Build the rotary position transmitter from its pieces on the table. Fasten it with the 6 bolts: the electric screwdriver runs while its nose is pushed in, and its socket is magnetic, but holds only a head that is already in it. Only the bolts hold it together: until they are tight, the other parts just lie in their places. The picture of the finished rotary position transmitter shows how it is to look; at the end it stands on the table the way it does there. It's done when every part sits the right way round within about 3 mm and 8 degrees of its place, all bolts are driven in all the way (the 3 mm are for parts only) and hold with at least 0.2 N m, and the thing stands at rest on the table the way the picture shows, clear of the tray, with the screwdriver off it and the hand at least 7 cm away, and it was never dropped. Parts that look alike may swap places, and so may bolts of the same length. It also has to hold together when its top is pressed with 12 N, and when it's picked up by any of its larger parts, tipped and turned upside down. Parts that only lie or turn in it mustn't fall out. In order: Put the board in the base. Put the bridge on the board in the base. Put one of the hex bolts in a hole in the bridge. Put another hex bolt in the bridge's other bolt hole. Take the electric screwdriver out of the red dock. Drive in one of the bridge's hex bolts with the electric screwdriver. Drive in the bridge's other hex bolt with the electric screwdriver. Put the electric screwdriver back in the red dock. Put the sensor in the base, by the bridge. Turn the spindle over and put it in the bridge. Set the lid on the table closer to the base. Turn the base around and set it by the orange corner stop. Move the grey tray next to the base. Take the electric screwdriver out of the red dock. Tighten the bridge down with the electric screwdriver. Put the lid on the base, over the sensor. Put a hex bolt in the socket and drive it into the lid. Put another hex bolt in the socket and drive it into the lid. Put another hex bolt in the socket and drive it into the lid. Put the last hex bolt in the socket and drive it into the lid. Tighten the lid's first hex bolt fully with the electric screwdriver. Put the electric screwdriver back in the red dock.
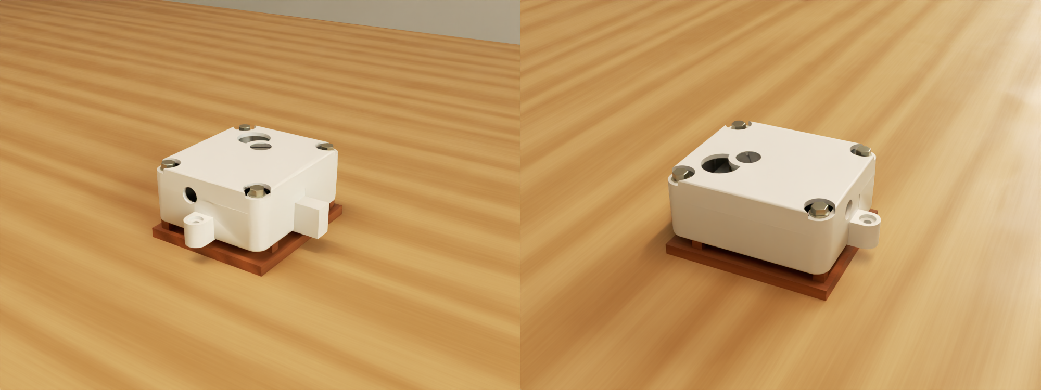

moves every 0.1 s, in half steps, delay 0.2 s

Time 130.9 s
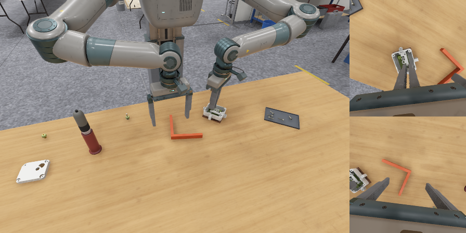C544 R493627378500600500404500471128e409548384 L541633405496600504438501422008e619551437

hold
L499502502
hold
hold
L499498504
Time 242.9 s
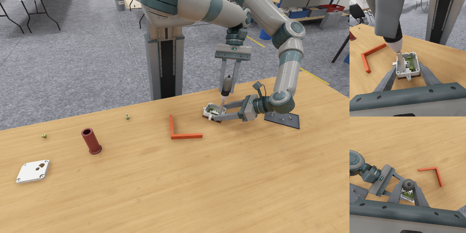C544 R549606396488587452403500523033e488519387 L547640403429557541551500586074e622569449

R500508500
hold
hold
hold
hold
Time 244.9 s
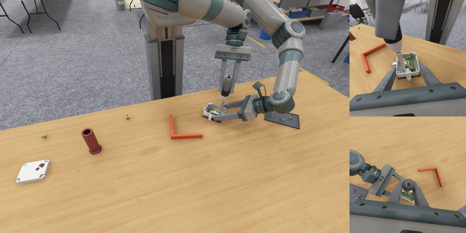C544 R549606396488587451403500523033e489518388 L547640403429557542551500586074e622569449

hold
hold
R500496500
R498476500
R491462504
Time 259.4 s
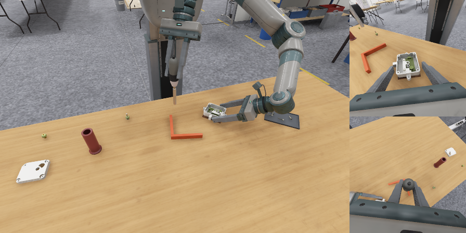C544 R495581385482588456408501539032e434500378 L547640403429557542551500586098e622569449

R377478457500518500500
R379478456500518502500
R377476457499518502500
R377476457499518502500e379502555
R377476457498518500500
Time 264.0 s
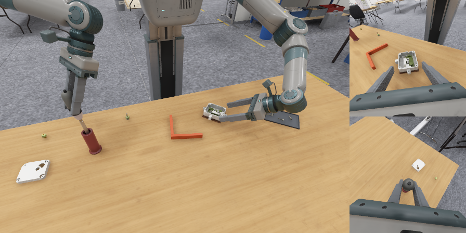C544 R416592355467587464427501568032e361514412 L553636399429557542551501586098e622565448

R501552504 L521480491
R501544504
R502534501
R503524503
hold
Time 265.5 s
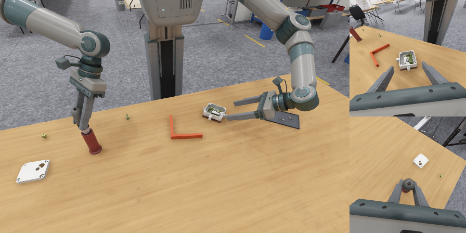C544 R416609355466587463427500568032e364519408 L559631396429557542552501586098e622562446

R501506504
R501506504
R502506501
R502506501
R502506501500500502500
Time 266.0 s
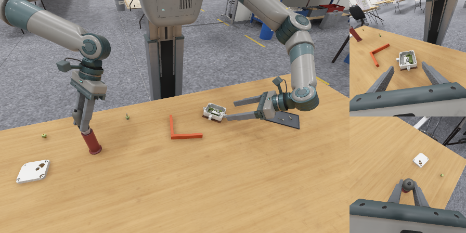C544 R416611356466587464427500569032e365520408 L559631396429557542552501586098e622562446

R500496502500500500500
R500496502500500500500
hold
hold
hold
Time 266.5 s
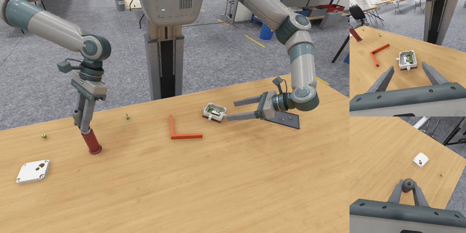C544 R416611356466587464427500569032e365520407 L559631396429557542552501586098e622562446

hold
R500498502498500500529
hold
R500498502
hold
hold
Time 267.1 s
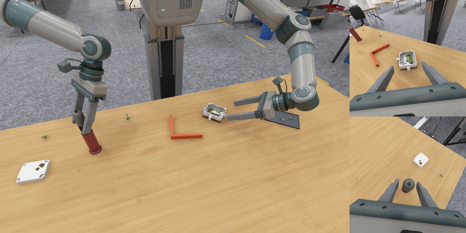C544 R416611355466587464427500569061e365520407 L559631396429557542552501586098e622562446

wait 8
R503488505
R509474510
R517452519
R525434527
R530426532
R531426534
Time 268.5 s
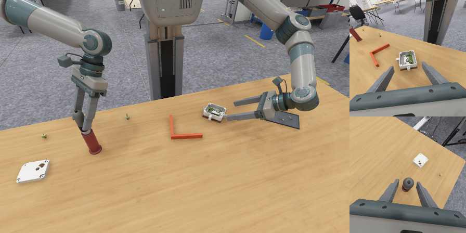C544 R417607357466587464427500569061e365519408 L559631396429557542552501586098e622562446

R522442526
R514464517
hold
hold
hold
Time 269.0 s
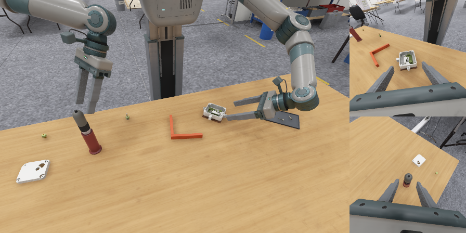C544 R422595362466587463427501569061e365515407 L560631396429557542552501586098e622562446

hold
R500498502
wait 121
R500496502
R500482502
R500464500
R500448502e500474502
R500440502
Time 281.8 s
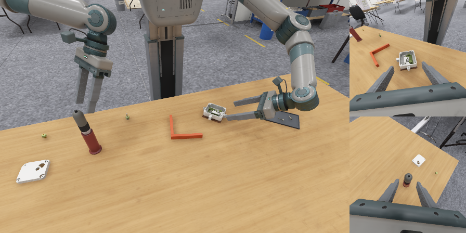C544 R422595362466587464427500569061e365515407 L559631396429557542552501586098e622562446

R500442502
R500448502
R500458500
R500468500
hold
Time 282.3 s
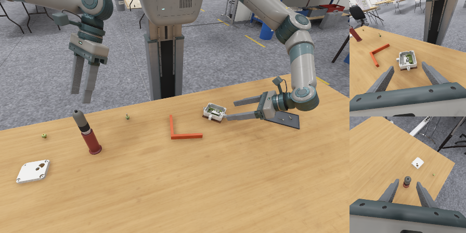C544 R422585362466587463427500569061e364510409 L559631396429557542552501586098e622562446

hold
hold
hold
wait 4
B503500500
B512500500
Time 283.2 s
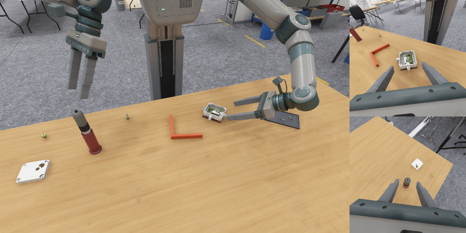C544 R422580362466587464427500569061e364509409 L559631396429557542552501586098e622562446

B522500499
B526500499
B520500500
hold
hold
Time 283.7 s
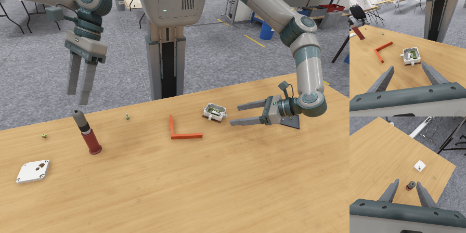C544 R425580353466587464427500569061e366509402 L562631387429557542552501586098e624562438

hold
R499494506
hold
hold
hold
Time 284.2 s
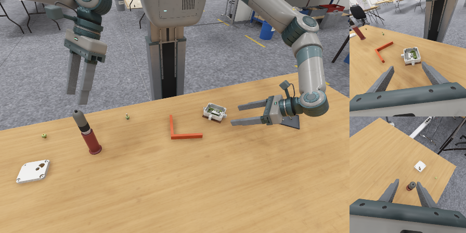C544 R424579354466587463427501569061e366509400 L562630387430557542552501586098e625561437

hold
R499494506500500500500
hold
hold
hold
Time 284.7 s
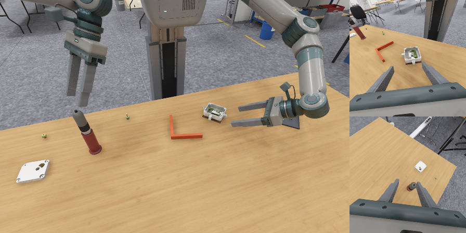C544 R425580353466587464427500569061e367509400 L562630387429557542552501586098e625562437

hold
hold
hold
hold
hold
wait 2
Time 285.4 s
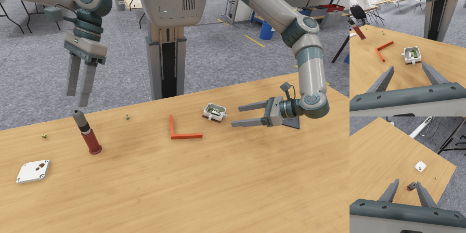C544 R425580352466587464427500569061e367509400 L562631386429557542552501586098e625562437

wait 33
R500494502500500500472 L501496504
R497476505 L508480508496502499500
R491452506500502498500 L520460514490504494500
R475430514499506496500 L538448524476510487500
R454420521498510492500 L556448536462518480500
R423436530499518488500 L570458543452526472500
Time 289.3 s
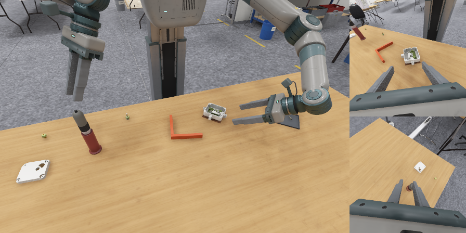C544 R424575353466587464428500569033e366508401 L564627387431560541553502585098e627560438

R398460538500524484500 L575468548448532469500
R380488540501530479500 L577478548449534465500e569432566
R374508540503534477500 L577482550450538462500
R378518539503536477500 L577486550454540461500
R382524538503538479500 L577492550458540461500
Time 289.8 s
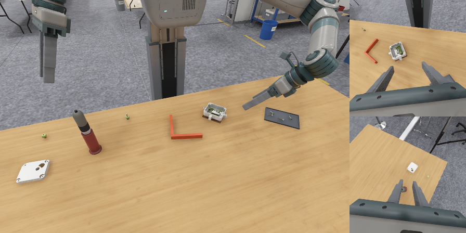C544 R405566359471591469440508579033e352510418 L578620396454584527571516569098e644546452

R384526539503538479500 L577498548462540460500
R384530541503538479500e465552605 L573506549466538461500
R385536543504538481500 L566514546471534464500e526482549
R388544540504538481500e480548589 L557524542479528470500
R400558536506540482500 L544530529485520479500
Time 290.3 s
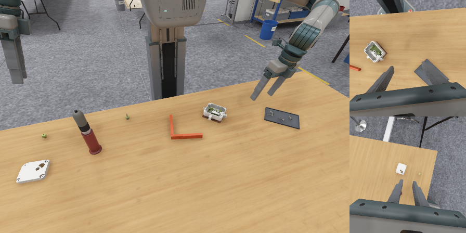C544 R382571366479595477462513592033e340521444 L593619405483598510589511543098e654537466

R411578533508540482500e492534561 L529538520491512488500e504510518
R431594529509540484500 L515530511496506493500
R450608522507540484500 L507518504
R471622517509540484500e500508510
R486626511509540486500
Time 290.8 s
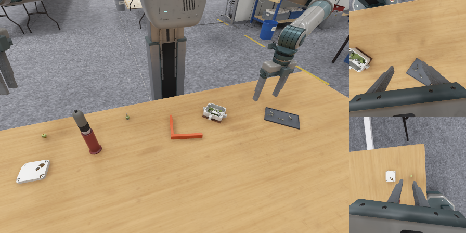C544 R360587374489599488495511599033e337529460 L602626411500600500596501529098e657537473

R496622507509538486500
R497618505507534488500e503496469
R499608502506528490500
R500598502504520493500e506484455
R502582500503514495500
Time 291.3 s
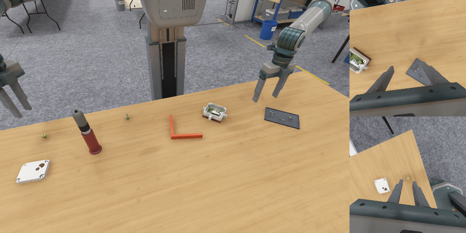C544 R357614375497600497524503597033e338529458 L602626411500600500596500529098e657537472

R498574500501510498500e509472453
R498562500
R498550500
R500532502
hold
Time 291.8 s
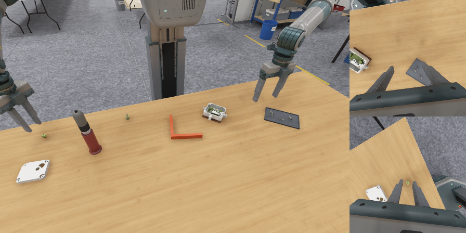C544 R357631375500600500532500595033e339525450 L602626411500600500596500529098e657537472

hold
hold
hold
L500498502
hold
hold
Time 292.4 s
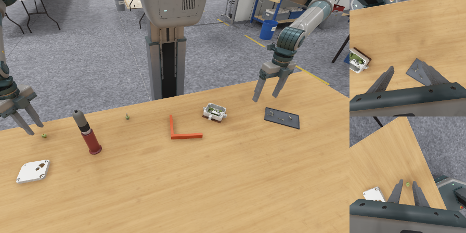C544 R357634375500600500532500595033e339525447 L602626411500600500596500529098e657537472

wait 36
R502496501500492500500
R502490501500470500500
R504484499500448500500
R503484497500432500500
R505488495500426500500
R507494494500424500500
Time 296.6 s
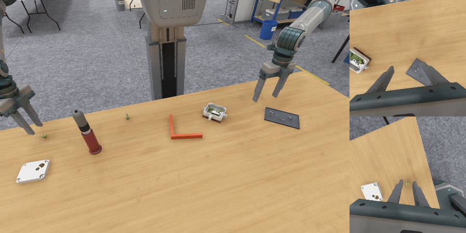C544 R357633374500600500514500599033e339524448 L602626411500600500596500529098e657537472

R507496494500424500500
R509496494500422500500
R507496496500422500500
R509498496500422500500
R509498494500424500500
